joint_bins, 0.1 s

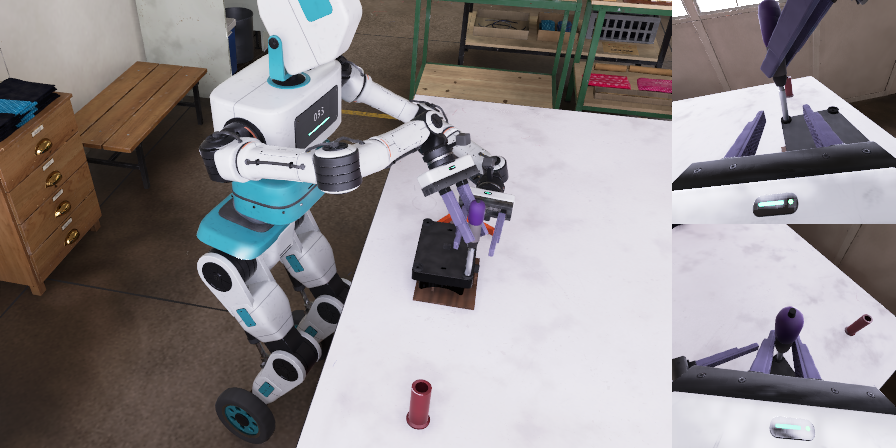R joints 105 10 -100 94 -118 97 -71, 576 -66 985, 64 -32 -70, -45 -90 0, 29. L joints 52 32 -57 76 -50 49 -77, 566 -14 909, 14 -97 -21, -99 -15 0, 70. Torso joints 301. Base. Camera 853 -1211 1883, -38 70 -61, 88 48 0

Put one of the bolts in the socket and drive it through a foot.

128 128 128 128 128 128 128 1 128 128 128 128 128 128 128 139 128 128 128 128
